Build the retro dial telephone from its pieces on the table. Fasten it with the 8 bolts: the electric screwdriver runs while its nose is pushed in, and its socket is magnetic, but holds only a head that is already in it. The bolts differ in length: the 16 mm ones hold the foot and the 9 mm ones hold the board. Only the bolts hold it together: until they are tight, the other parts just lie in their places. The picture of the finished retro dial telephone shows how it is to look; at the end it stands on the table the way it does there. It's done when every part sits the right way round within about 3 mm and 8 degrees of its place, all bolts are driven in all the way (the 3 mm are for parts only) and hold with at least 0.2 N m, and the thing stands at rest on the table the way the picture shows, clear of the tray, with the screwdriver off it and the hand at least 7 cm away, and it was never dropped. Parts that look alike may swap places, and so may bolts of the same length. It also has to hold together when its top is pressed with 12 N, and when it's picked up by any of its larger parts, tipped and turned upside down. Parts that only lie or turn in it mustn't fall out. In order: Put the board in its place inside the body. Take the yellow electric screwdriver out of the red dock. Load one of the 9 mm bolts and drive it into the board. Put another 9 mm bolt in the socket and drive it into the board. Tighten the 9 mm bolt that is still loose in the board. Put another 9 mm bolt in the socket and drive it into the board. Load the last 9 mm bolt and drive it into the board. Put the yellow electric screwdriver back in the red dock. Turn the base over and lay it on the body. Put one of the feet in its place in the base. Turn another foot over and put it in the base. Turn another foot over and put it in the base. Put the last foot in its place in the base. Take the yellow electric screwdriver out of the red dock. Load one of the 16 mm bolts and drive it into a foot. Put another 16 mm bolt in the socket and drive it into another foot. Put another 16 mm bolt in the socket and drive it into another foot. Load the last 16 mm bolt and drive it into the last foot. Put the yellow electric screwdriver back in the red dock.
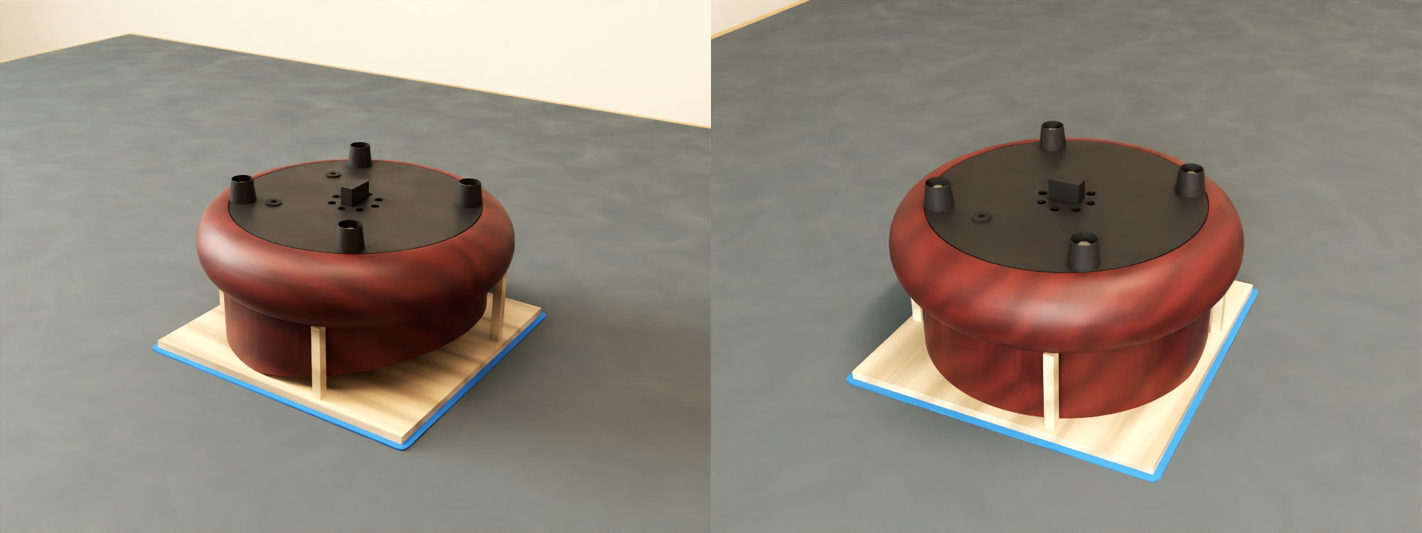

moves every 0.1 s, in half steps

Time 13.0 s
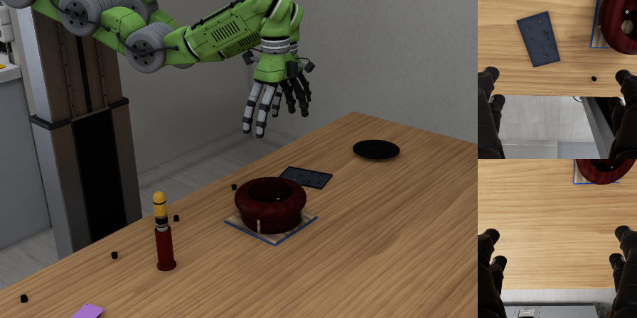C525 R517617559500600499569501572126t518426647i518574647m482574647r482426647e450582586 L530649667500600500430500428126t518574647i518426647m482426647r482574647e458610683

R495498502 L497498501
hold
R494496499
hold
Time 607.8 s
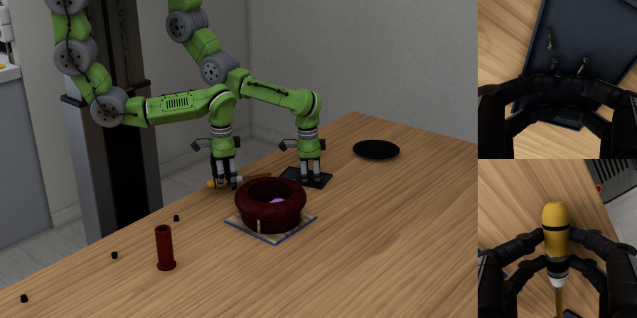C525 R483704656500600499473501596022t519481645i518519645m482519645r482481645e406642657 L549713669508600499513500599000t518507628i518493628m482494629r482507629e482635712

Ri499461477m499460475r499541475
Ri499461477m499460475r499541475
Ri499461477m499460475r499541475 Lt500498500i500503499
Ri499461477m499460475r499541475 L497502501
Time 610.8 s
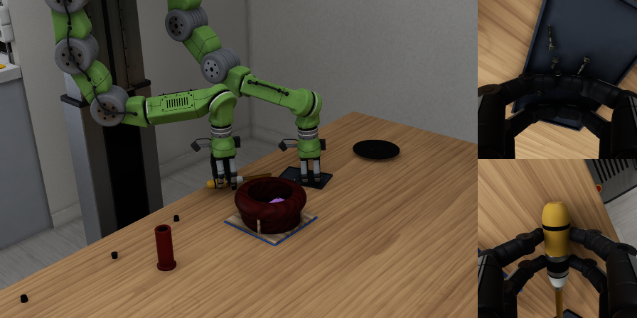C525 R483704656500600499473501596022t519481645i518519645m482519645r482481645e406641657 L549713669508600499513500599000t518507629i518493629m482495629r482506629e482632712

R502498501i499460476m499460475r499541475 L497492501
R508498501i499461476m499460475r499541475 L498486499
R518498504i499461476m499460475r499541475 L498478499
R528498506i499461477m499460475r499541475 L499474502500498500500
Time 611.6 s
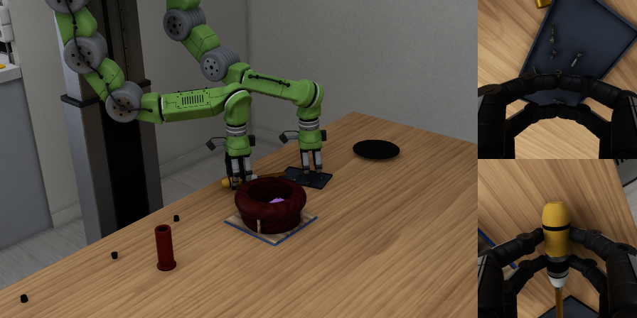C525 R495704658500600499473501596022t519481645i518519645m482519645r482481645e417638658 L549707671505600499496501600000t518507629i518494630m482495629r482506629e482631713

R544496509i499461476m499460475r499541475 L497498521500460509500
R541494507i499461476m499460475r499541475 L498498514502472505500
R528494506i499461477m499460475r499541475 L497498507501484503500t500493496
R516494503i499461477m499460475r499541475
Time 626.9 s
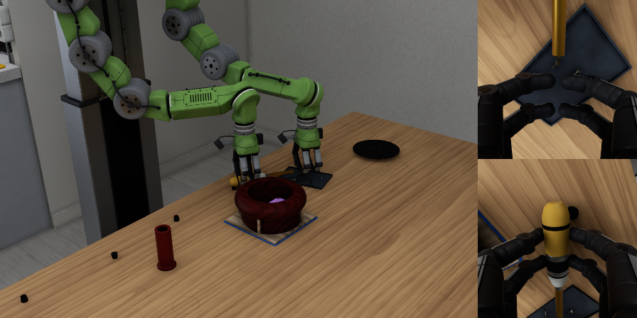C525 R500703658501600499472501596022t519480645i518518645m482519645r482481645e422637658 L545706671500600500473500596004t518510631i518490631m482490630r482510630e481630713

Ri499460476m499460475r499541475
Ri499460476m499460475r499541475
Ri499460476m499460475r499541475
Ri499460476m499460475r499541475
Ri499460476m499460475r499541475
Ri499460476m499460475r499541475
Ri499460476m499460475r499541475
Ri499460476m499460475r499541475
Ri499460476m499460475r499541475
Ri499460476m499460475r499541475
Ri499460476m499460475r499541475
Ri499460476m499460475r499541475
Ri499460476m499460475r499541475
Ri499460476m499460475r499541475
Ri499460476m499460475r499541475
Ri499460476m499460475r499541475
Ri499460476m499460476r499541476
Ri499460476m499460476r499541476
Ri499460476m499460475r499541475
Ri499460476m499460475r499541475
Ri499460476m499460475r499541475
Ri499460476m499460476r499541476
Ri499460476m499460476r499541476
Ri499460476m499460475r499541475
Ri499460476m499460475r499541475
Ri499460476m499460475r499541475
Ri499460476m499460476r499541476
Ri499460476m499460476r499541476
Ri499460476m499460476r499541476
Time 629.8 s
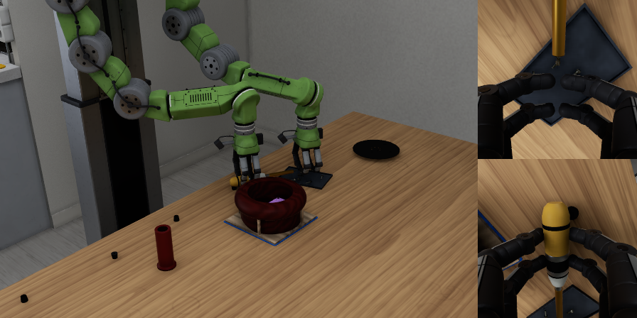C525 R500703658501600499472501596022t519480645i518518645m482519645r482481645e422637658 L545706671500600500473500596004t518510631i518490631m482490630r482510630e481630713

Ri499460476m499460475r499541475
Ri499460476m499460475r499541475
Ri499460476m499460476r499541476
Ri499460476m499460476r499541476
Ri499460476m499460476r499541476
Ri499460476m499460475r499541475
Ri499460476m499460475r499541475
Ri499460476m499460476r499541476
Ri499460476m499460476r499541476
Ri499460476m499460476r499541476
Ri499460476m499460475r499541475
Ri499460476m499460475r499541475
Ri499460476m499460476r499541476
Ri499460476m499460476r499541476
R494496499i499460476m499460476r499541476
R488492497i499460476m499460476r499541476
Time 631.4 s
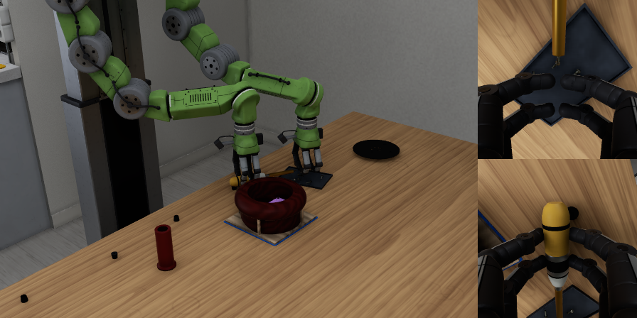C525 R499703658501600499472501596022t519480645i518518645m482519645r482481645e421637658 L545706671500600500473500596004t518510631i518490631m482490630r482510630e481630713

R484486493498498499500i499460476m499460476r499541476 Lt500503500i500497500m500497500r500504500
R480476491493492497500i499460476m499460476r499541476
R480468491489488495500i499460476m499460476r499541476 L496494498500502500500t500495500i500504500m500504500r500496500
R487462490485482493500i499460476m499460476r499541476 L496490498499510497500t500494500m500505500r500495500
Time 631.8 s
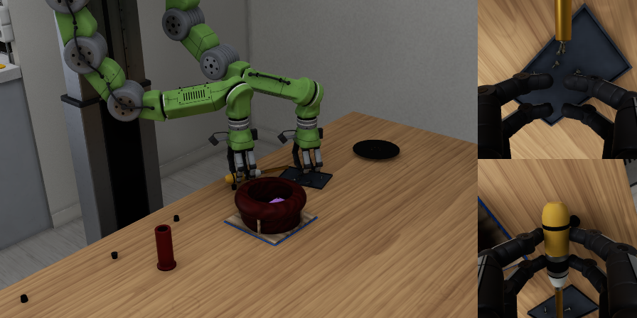C525 R496698656503600494467506594022t519480645i518518645m482519645r482481645e416638658 L545706671500600500474500596007t518512631i518488631m482488630r482512630e481630713

R496458489481476494500i499460476m499460476r499541476 L497488497497522497500
R502458490476476494500i499460476m499460476r499541476 L498490495495538496500t500496500i500505500m500505500r500495500
R505462489476476494500i499460476m499460476r499541476 L500492491494552493500t500499499i500503498m500502499r500498499
R507462484476474494500i499460476m499460476r499541476 L497500488496564489500t500496497i500508495m500507496r500493496
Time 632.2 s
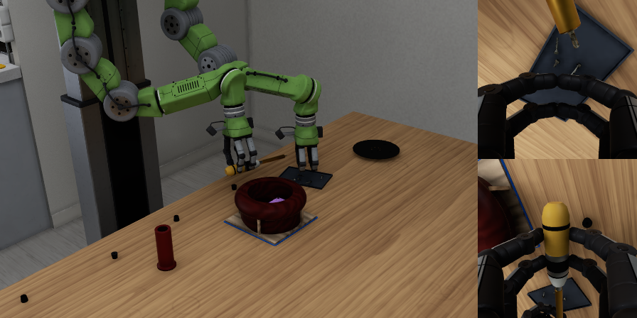C525 R496690653510597480451523584022t519480645i518518645m482519645r482481645e414639659 L545704670503600496501504600000t518506631i518493631m482493631r482507631e479630714

R506464481476474496500i499460476m499460476r499541476 L496504485495572487500t500492494i500513491m500512492r500488492
R504466482475476498500i499460476m499460476r499541476 L496506485495574487500t500491494i500514491m500513492r500487492
R504464482473476497500i499460476m499460476r499541476 L498506486495572487500i500513492
R506464483472476499500i499460476m499460476r499541476 L497506488498564486500
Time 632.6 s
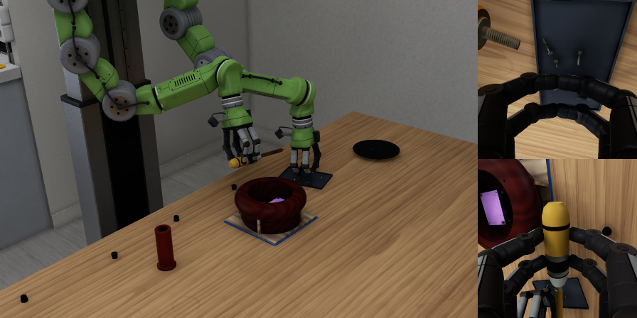C525 R498682648518592464437539567022t519480645i518518645m482519645r482481645e412639661 L545705666509599489554504584000t518505630i518495630m482495629r482505630e476633716

R507464484474476499500i499460476m499460476r499541476 L497504492499554487500
R508464482473478501500i499460476m499460476r499541476 L496502494498538490500
R508464482471478500500i499460476m499460476r499541476 L495500496498522495500
R508466482471478502500i499460476m499460476r499541476 L496500498
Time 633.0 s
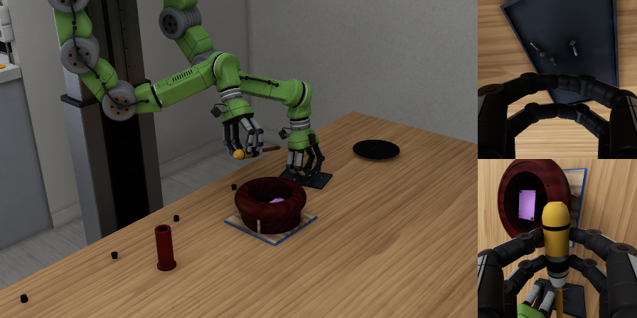C525 R501674644525583449426550545022t519480645i518518645m482519645r482481645e411639662 L545706664512598485577500564000t518505630i518495630m482495629r482505630e474634717

R506468476472480503500i499460476m499460476r499541476
R508468477472480503500i499460476m499460476r499541476
R508468477470480504500i499460476m499460476r499541476
R506466476469482506500i499460476m499460476r499541476
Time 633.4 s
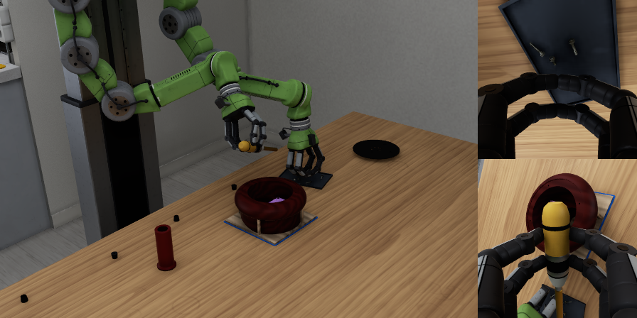C525 R503667638531571437419554522022t519480645i518518645m482519645r482481645e410640662 L545706664512598485577500564000t518505630i518495630m482495629r482505630e474634717

R504468476471482507500i499460476m499460476r499541476
R504468476471482507500i499460476m499460476r499541476
R505470474468484508500i499460476m499460476r499541476
R505470474468486508500i499460476m499460476r499541476
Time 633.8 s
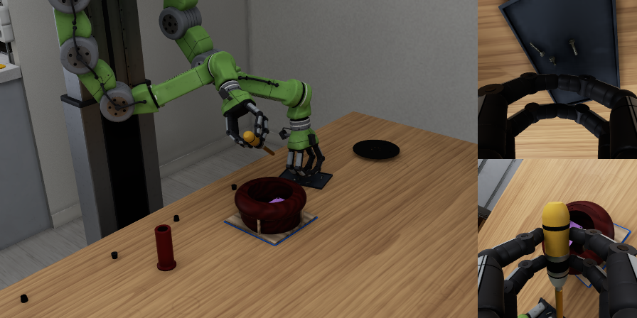C525 R505660632535557426414551498022t519480645i518518645m482519645r482481645e409640662 L545706664512598485577500564000t518505630i518495630m482495629r482505630e474634717

R505470474470486508500i499460476m499460476r499541476
R504468476469486510500i499460476m499460476r499541476
R502470475467488509500i499460476m499460476r499541476
R501472472467490509500i499460476m499460476r499541476
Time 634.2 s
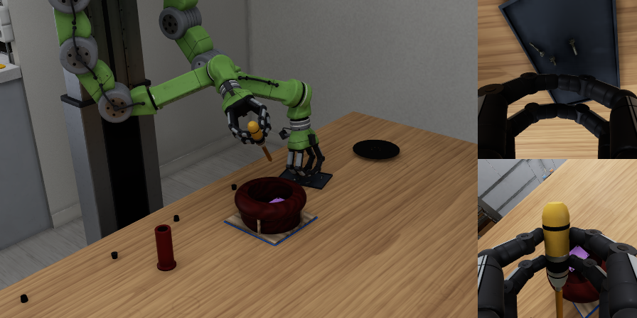C525 R507653626539542418411541478022t519480645i518518645m482519645r482481645e408641662 L545706664512598485577500564000t518505630i518495630m482495629r482505630e474634717

R502472470467490509500i499460476m499460476r499541476
R503474469466492511500i499460476m499460476r499541476
R503476469466492511500i499460476m499460476r499541476
R505476469468494512500i499460476m499460476r499541476
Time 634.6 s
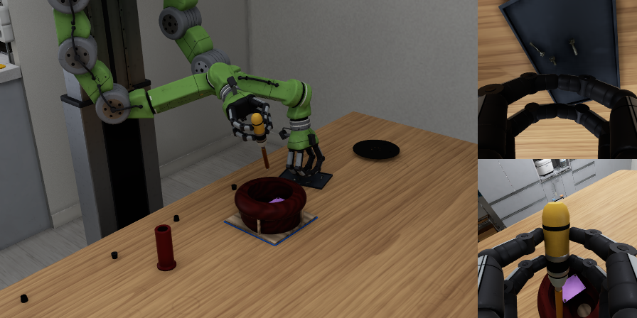C525 R508647619542524412410525464022t519480645i518518645m482519645r482481645e407641661 L545706664512598485577500564000t518505630i518495630m482495629r482505630e474634717

R503480469468494512500i499460476m499460476r499541476
R503486469468496512500i499460476m499460476r499541476
R499500467471498511500i499460476m499460476r499541476
R499514473476498509500i499460476m499460476r499541476
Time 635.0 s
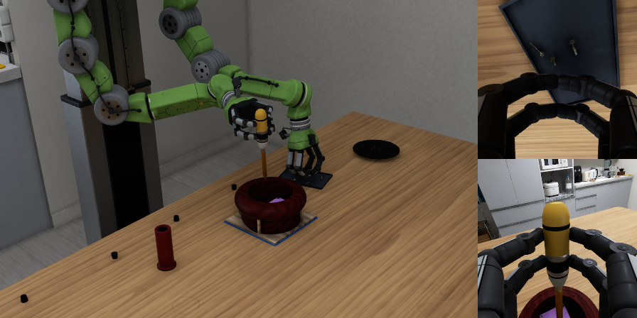C525 R509644612542507410410507458022t519480645i518518645m482519645r482481645e406641660 L545706664512598485577500564000t518505630i518495630m482495629r482505630e474634717

R498528479482498505500i499460476m499460476r499541476
R496538489490498502500i499460476m499460476r499541476
R495546496495498502500i499460476m499460476r499541476
R496544498i499460476m499460476r499541476
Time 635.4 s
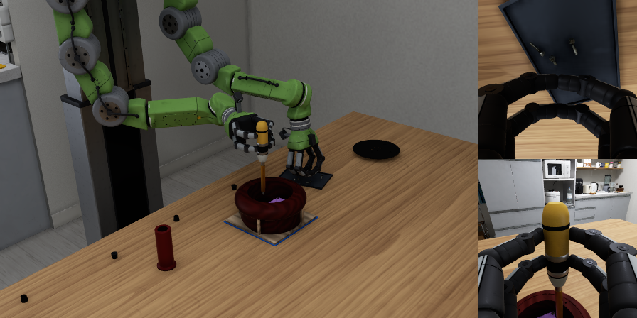C525 R509652609544500410410500456022t519480645i518518645m482519645r482481645e406642659 L545706664512598485577500564000t518505630i518495630m482495629r482505630e474634717

R497538501i499460476m499460476r499541476
R497526501i499460476m499460476r499541476
R497514501i499460476m499460476r499541476
R497506501i499460476m499460476r499541476
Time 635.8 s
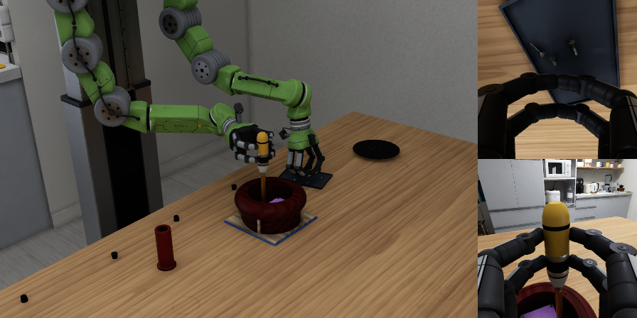C525 R509659609544500410410500456022t519480645i518518645m482519645r482481645e407642659 L545706664512598485577500564000t518505630i518495630m482495629r482505630e474634717

Ri499460476m499460476r499541476
Ri499460476m499460476r499541476
Ri499460476m499460476r499541476
Ri499460476m499460476r499541476
Ri499460476m499460476r499541476
Ri499460476m499460476r499541476
Ri499460476m499460476r499541476
Ri499460476m499460476r499541476
Ri499460476m499460476r499541476
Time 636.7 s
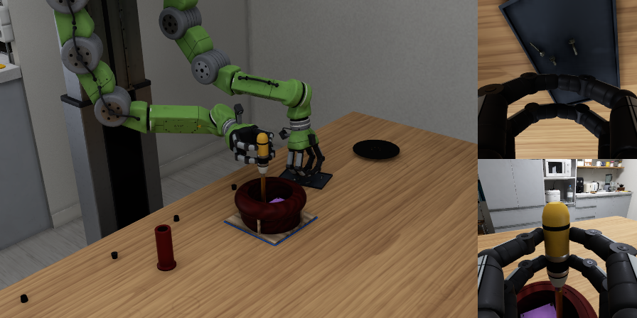C525 R509659609544500410410500456022t519480645i518518645m482519645r482481645e407642659 L545706664512598485577500564000t518505630i518495630m482495629r482505630e474634717

Ri499460476m499460476r499541476
Ri499460476m499460476r499541476
Ri499460476m499460476r499541476
Ri499460476m499460476r499541476
Ri499460476m499460476r499541476
Ri499460476m499460476r499541476
Ri499460476m499460476r499541476
Ri499460476m499460476r499541476
Ri499460476m499460476r499541476
Ri499460476m499460476r499541476
Ri499460476m499460476r499541476
Ri499460476m499460476r499541476
Ri499460476m499460476r499541476
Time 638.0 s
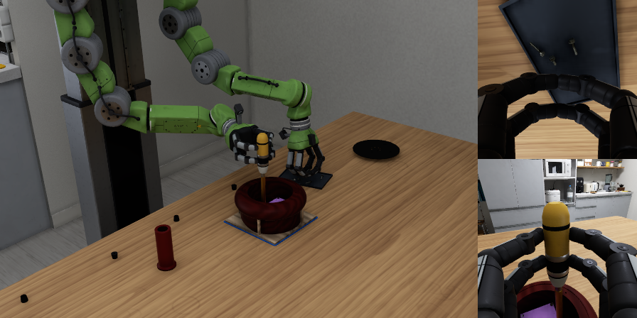C525 R509659609544500410410500456022t519480645i518518645m482519645r482481645e407642659 L545706664512598485577500564000t518505630i518495630m482495629r482505630e474634717

Ri499460476m499460476r499541476
Ri499460476m499460476r499541476
Ri499460476m499460476r499541476
Ri499460476m499460476r499541476
Ri499460476m499460476r499541476
Ri499460476m499460476r499541476
Ri499460476m499460476r499541476
Ri499460476m499460476r499541476
Ri499460476m499460476r499541476
Ri499460476m499460476r499541476
Ri499460476m499460476r499541476
Ri499460476m499460476r499541476
Ri499460476m499460476r499541476
Ri499460476m499460476r499541476
Ri499460476m499460476r499541476
Ri499460476m499460476r499541476
Ri499460476m499460476r499541476
Ri499460476m499460476r499541476
Ri499460476m499460476r499541476
Ri499460476m499460476r499541476
Ri499460476m499460476r499541476
Ri499460476m499460476r499541476
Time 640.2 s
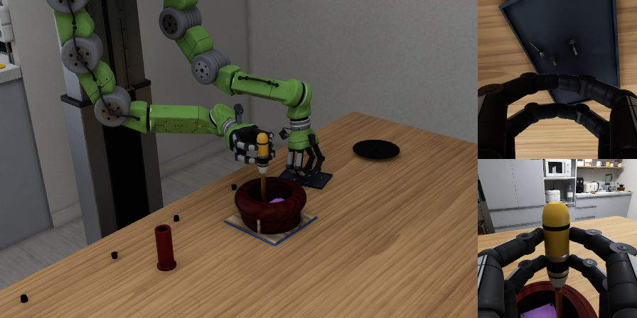C525 R509659609544500410410500456022t519480645i518518645m482519645r482481645e407642659 L545706664512598485577500564000t518505630i518495630m482495629r482505630e474634717

Ri499460476m499460476r499541476
Ri499460476m499460476r499541476
Ri499460476m499460476r499541476
Ri499460476m499460476r499541476
Ri499460476m499460476r499541476
Ri499460476m499460476r499541476
Ri499460476m499460476r499541476
Ri499460476m499460476r499541476
Ri499460476m499460476r499541476
Ri499460476m499460476r499541476
Ri499460476m499460476r499541476
Ri499460476m499460476r499541476
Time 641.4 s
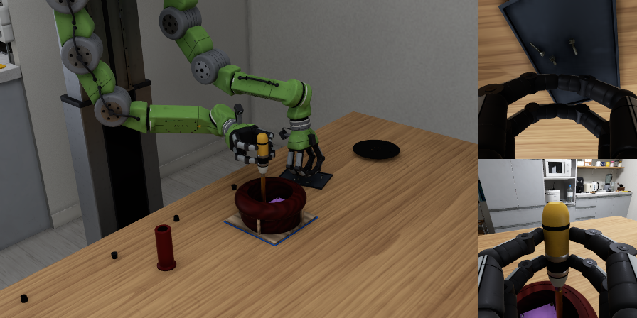C525 R509659609544500410410500456022t519480645i518518645m482519645r482481645e407642659 L545706664512598485577500564000t518505630i518495630m482495629r482505630e474634717

Ri499460476m499460476r499541476
Ri499460476m499460476r499541476
Ri499460476m499460476r499541476
Ri499460476m499460476r499541476
Ri499460476m499460476r499541476
Ri499460476m499460476r499541476
Ri499460476m499460476r499541476
Ri499460476m499460476r499541476
Ri499460476m499460476r499541476
Ri499460476m499460476r499541476
Ri499460476m499460476r499541476
Ri499460476m499460476r499541476
Ri499460476m499460476r499541476
Ri499460476m499460476r499541476
Ri499460476m499460476r499541476
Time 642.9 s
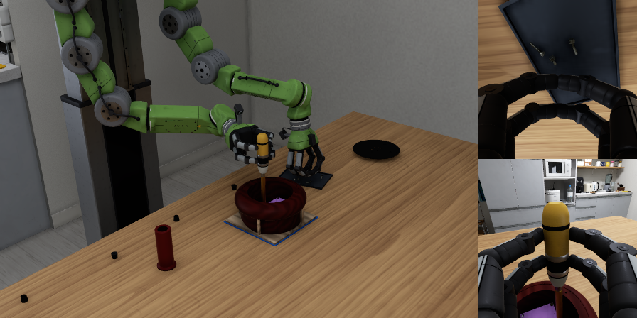C525 R509659609544500410410500456022t519480645i518518645m482519645r482481645e407642659 L545706664512598485577500564000t518505630i518495630m482495629r482505630e474634717

Ri499460476m499460476r499541476
Ri499460476m499460476r499541476
Ri499460476m499460476r499541476
Ri499460476m499460476r499541476
Ri499460476m499460476r499541476
Ri499460476m499460476r499541476
Ri499460476m499460476r499541476
Ri499460476m499460476r499541476
Ri499460476m499460476r499541476
Ri499460476m499460476r499541476
Ri499460476m499460476r499541476
Ri499460476m499460476r499541476
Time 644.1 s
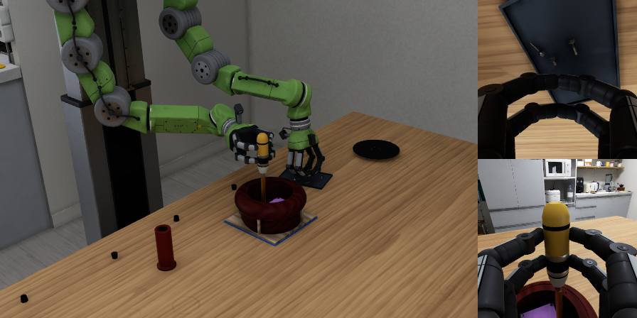C525 R509659609544500410410500456022t519480645i518518645m482519645r482481645e407642659 L545706664512598485577500564000t518505630i518495630m482495629r482505630e474634717

Ri499460476m499460476r499541476
Ri499460476m499460476r499541476
Ri499460476m499460476r499541476
R497498503i499460476m499460476r499541476
R496500505i499460476m499460476r499541476
R498502504i499460476m499460476r499541476
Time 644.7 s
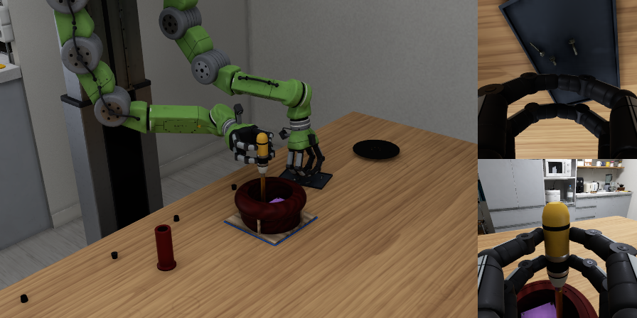C525 R509660609544500410410500456022t519480645i518518645m482519645r482481645e407642659 L545706664512598485577500564000t518505630i518495630m482495629r482505630e474634717

R498502504i499460476m499460476r499541476
Ri499460476m499460476r499541476
R497502501i499460476m499460476r499541476
Ri499460476m499460476r499541476
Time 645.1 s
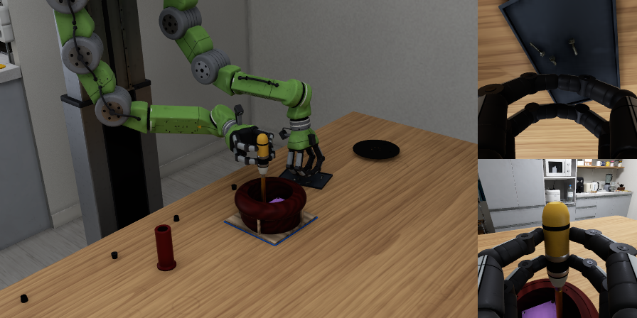C525 R510660610544500410410500456022t519480645i518518645m482519645r482481645e407642659 L545706664512598485577500564000t518505630i518495630m482495629r482505630e474634717

R497500501i499460476m499460476r499541476
R497500501i499460476m499460476r499541476
Ri499460476m499460476r499541476
R496500498i499460476m499460476r499541476
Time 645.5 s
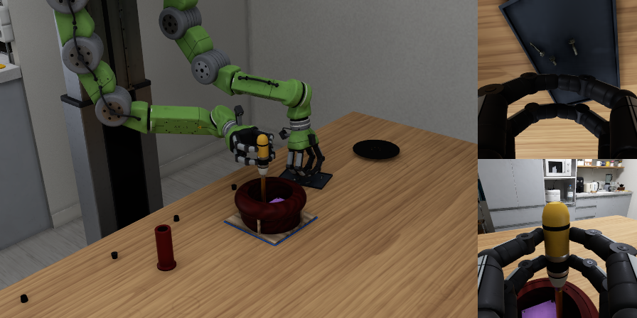C525 R510661610544500410410500456022t519480645i518518645m482519645r482481645e407642659 L545706664512598485577500564000t518505630i518495630m482495629r482505630e474634717

Ri499460476m499460476r499541476
Ri499460476m499460476r499541476
Ri499460476m499460476r499541476
Ri499460476m499460476r499541476
Ri499460476m499460476r499541476
Ri499460476m499460476r499541476
Ri499460476m499460476r499541476
Ri499460476m499460476r499541476
Ri499460476m499460476r499541476
Ri499460476m499460476r499541476
Ri499460476m499460476r499541476
Ri499460476m499460476r499541476
Ri499460476m499460476r499541476
Ri499460476m499460476r499541476
Ri499460476m499460476r499541476
R497498501i499460475m499460476r499541476
Ri499460475m499460476r499541476
R497500501i499460476m499460476r499541476
Ri499460476m499460476r499541476
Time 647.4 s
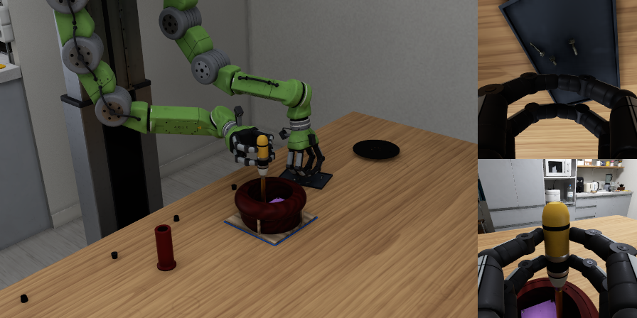C525 R509661610544500410410500456022t519480645i518518645m482519645r482481645e407642659 L545706664512598485577500564000t518505630i518495630m482495629r482505630e474634717

R498500499i499460476m499460476r499541476
R498500499i499460476m499460476r499541476
R497500501i499460476m499460476r499541476
R497500501i499460476m499460476r499541476
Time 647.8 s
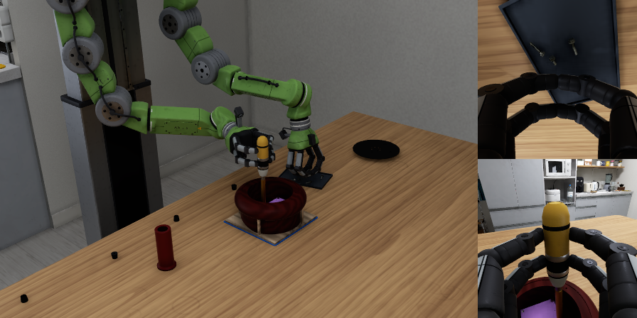C525 R509662610544500410410500456022t519480645i518518645m482519645r482481645e408642659 L545706664512598485577500564000t518505630i518495630m482495629r482505630e474634717

R497500501i499460476m499460476r499541476
R497500501i499460476m499460476r499541476
Ri499460476m499460476r499541476
Ri499460476m499460476r499541476
Ri499460476m499460476r499541476
Ri499460476m499460476r499541476
Ri499460476m499460476r499541476
Ri499460476m499460476r499541476
Ri499460476m499460476r499541476
Ri499460476m499460476r499541476
Ri499460476m499460476r499541476
Ri499460476m499460476r499541476
Ri499460476m499460476r499541476
Ri499460476m499460476r499541476
Ri499460476m499460476r499541476
Ri499460476m499460476r499541476
Ri499460476m499460476r499541476
R496500500i499460476m499460476r499541476
R496502500i499460476m499460476r499541476
Ri499460475m499460476r499541475
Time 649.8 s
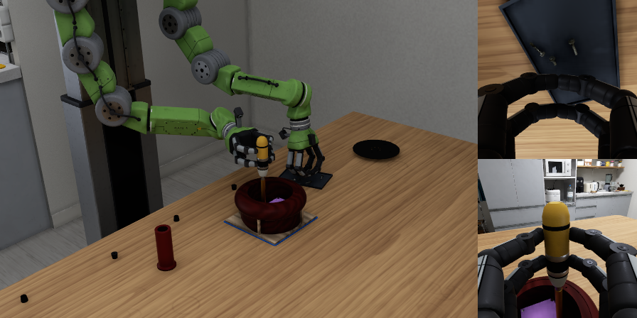C525 R509662610544500410410500456022t519480645i518518645m482519645r482481645e408642659 L545706664512598485577500564000t518505630i518495630m482495629r482505630e474634717

Ri499460475m499460476r499541475
Ri499460476m499460476r499541476
Ri499460476m499460476r499541476
Ri499460476m499460476r499541476
Ri499460475m499460476r499541475
Ri499460475m499460476r499541475
Ri499460476m499460476r499541476
Ri499460476m499460476r499541476
Ri499460475m499460476r499541475
Ri499460475m499460476r499541475
Ri499460475m499460476r499541475
Ri499460476m499460476r499541476
Ri499460476m499460476r499541476
Ri499460475m499460476r499541475
Ri499460475m499460476r499541475
Ri499460475m499460476r499541475
Ri499460475m499460476r499541475
Ri499460475m499460476r499541475
Ri499460475m499460476r499541475
Ri499460475m499460476r499541475
Ri499460475m499460476r499541475
Ri499460475m499460476r499541475
Ri499460475m499460476r499541475
Ri499460475m499460476r499541475
Ri499460475m499460476r499541475
Ri499460475m499460476r499541475
Ri499460475m499460476r499541475
Ri499460475m499460476r499541475
Ri499460475m499460476r499541475
Ri499460475m499460476r499541475
Ri499460475m499460476r499541475
Ri499460475m499460476r499541475
Ri499460475m499460476r499541475
Ri499460475m499460476r499541475
Ri499460475m499460476r499541475
Ri499460475m499460476r499541475
Ri499460475m499460476r499541475
Ri499460475m499460476r499541475
Ri499460475m499460476r499541475
Ri499460475m499460476r499541475
Ri499460475m499460476r499541475
Ri499460475m499460476r499541475
Ri499460475m499460476r499541475
Ri499460475m499460476r499541475
Ri499460475m499460476r499541475
Ri499460475m499460476r499541475
Ri499460475m499460476r499541475
Ri499460475m499460476r499541475
Ri499460475m499460476r499541475
Ri499460475m499460476r499541475
Ri499460475m499460476r499541475
Ri499460475m499460476r499541475
Ri499460475m499460476r499541475
Ri499460475m499460476r499541475
Ri499460475m499460476r499541475
Ri499460475m499460476r499541475
Ri499460475m499460476r499541475
Ri499460475m499460476r499541475
Ri499460475m499460476r499541475
Ri499460475m499460476r499541475
Ri499460475m499460476r499541475
Ri499460475m499460476r499541475
Ri499460475m499460476r499541475
Ri499460475m499460476r499541475
Ri499460475m499460476r499541475
R498502499i499460475m499460476r499541475
R498504499i499460475m499460476r499541475
R497506501i499460475m499460476r499541475
R497506501i499460475m499460476r499541475
R498506499i499460475m499460476r499541475
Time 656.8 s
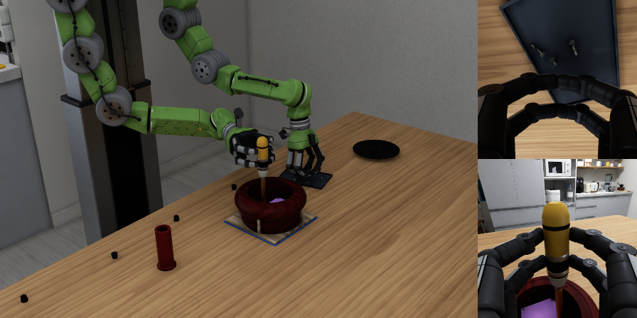C525 R509662610544500410410500456022t519480645i518518645m482519645r482481645e408642659 L545706664512598485577500564000t518505630i518495630m482495629r482505630e474634717

R498506499i499460475m499460476r499541475
R496508498i499460475m499460476r499541475
Ri499460475m499460476r499541475
Ri499460475m499460476r499541475
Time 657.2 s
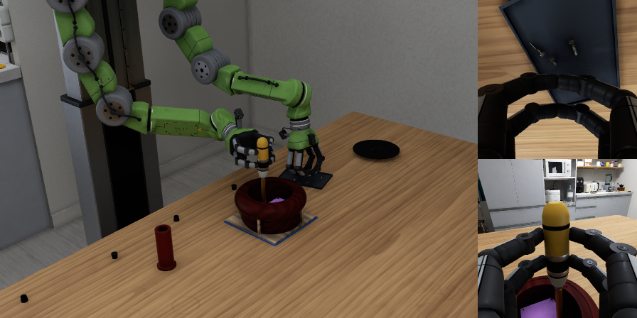C525 R509663610544499410410500456022t519480645i518518645m482519645r482481645e408642659 L545706664512598485577500564000t518505630i518495630m482495629r482505630e474634717

Ri499460475m499460476r499541475
R497506501i499460475m499460476r499541475
R497508501i499460475m499460476r499541475
Ri499460475m499460476r499541475
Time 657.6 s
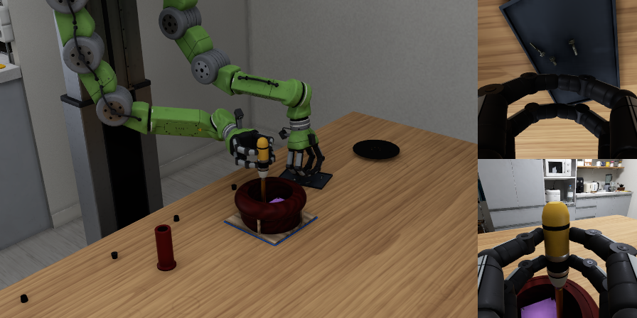C525 R510663610544499410410500456022t519480645i518518645m482519645r482481645e408642659 L545706664512598485577500564000t518505630i518495630m482495629r482505630e474634717

Ri499460475m499460476r499541475
Ri499460475m499460476r499541475
Ri499460475m499460476r499541475
R496508498i499460475m499460476r499541475
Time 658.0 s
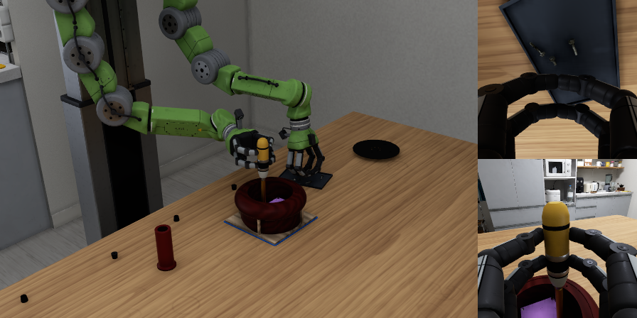C525 R510663610544499410410500456022t519480645i518518645m482519645r482481645e408642659 L545706664512598485577500564000t518505630i518495630m482495629r482505630e474634717

Ri499460475m499460476r499541475
Ri499460475m499460476r499541475
Ri499460475m499460476r499541475
Ri499460475m499460476r499541475
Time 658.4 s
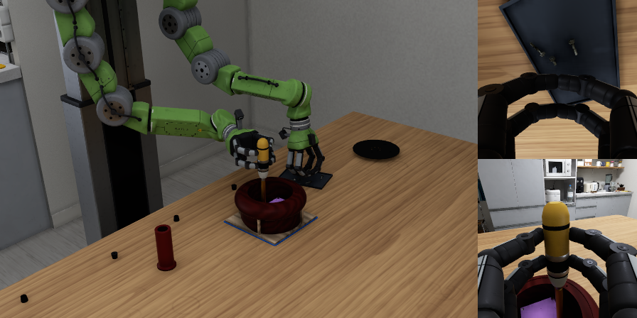C525 R510663610544499410410500456022t519480645i518518645m482519645r482481645e409642659 L545706664512598485577500564000t518505630i518495630m482495629r482505630e474634717

R496506500i499460475m499460476r499541475
Ri499460475m499460476r499541475
Ri499460475m499460476r499541475
R496508500i499460475m499460476r499541475
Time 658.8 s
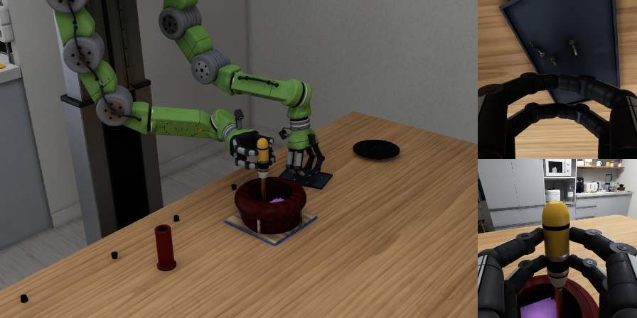C525 R510663610544500410410500456022t519480645i518518645m482519645r482481645e408642659 L545706664512598485577500564000t518505630i518495630m482495629r482505630e474634717

Ri499460475m499460476r499541475
Ri499460475m499460476r499541475
Ri499460475m499460476r499541475
R496508498i499460475m499460476r499541475
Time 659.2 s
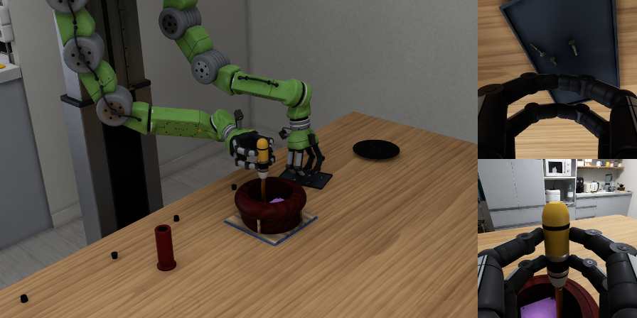C525 R509664610544499410410500456022t519480645i518518645m482519645r482481645e408642659 L545706664512598485577500564000t518505630i518495630m482495629r482505630e474634717

Ri499460475m499460476r499541475
R496508500i499459473m499459474r499539477
Rt500524489i499456471m499456472r499537480
Rt500523490i499455470m499455471r499536481
